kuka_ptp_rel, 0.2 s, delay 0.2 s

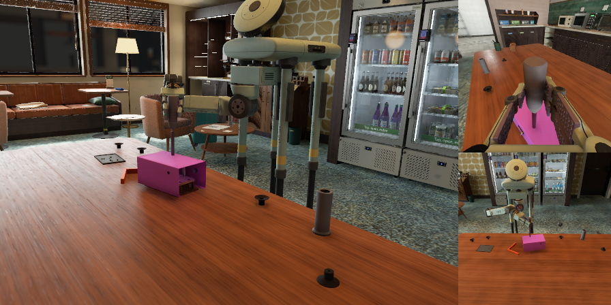R joints 68 86 -70 131 -86 38 6, 691 170 255, 48 81 -34, 86 -50 1, 31. Torso joints 579. Base. Camera 1307 1246 419, -61 -76 -24, -78 62 2

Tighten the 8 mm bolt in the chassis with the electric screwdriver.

GRIP(0.4)
